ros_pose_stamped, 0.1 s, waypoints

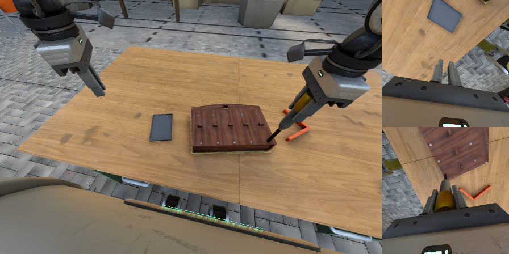R 390 -218 989, 0 0 -100, 100 0 0, 34. L 330 301 1029, 0 1 -100, -87 -50 0, 14. Base. Head 11 55. Camera 110 15 1241, 57 11 -82, 20 -98 0
right_pose: {position: {x: 0.3899, y: -0.2176, z: 0.9893}, orientation: {x: 0.708, y: 0.706, z: 0.001, w: 0.002}}
right_gripper: {position: 0.0340}
left_pose: {position: {x: 0.3296, y: 0.3009, z: 1.0294}, orientation: {x: -0.866, y: 0.501, z: 0.003, w: 0.002}}
left_gripper: {position: 0.0137}
base: {forward: 0.0000, left: 0.0000, turn_left: 0.000}
head: {pan: 0.197, tilt: 0.956}

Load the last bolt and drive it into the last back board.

right_pose: {position: {x: 0.3900, y: -0.2183, z: 0.9843}, orientation: {x: 0.708, y: 0.706, z: 0.002, w: 0.001}}
right_gripper: {position: 0.0246}
left_pose: {position: {x: 0.3302, y: 0.3005, z: 1.0294}, orientation: {x: -0.864, y: 0.504, z: 0.000, w: -0.001}}
base: {forward: -0.0003, left: 0.0000, turn_left: 0.000}
head: {pan: 0.187, tilt: 0.953}
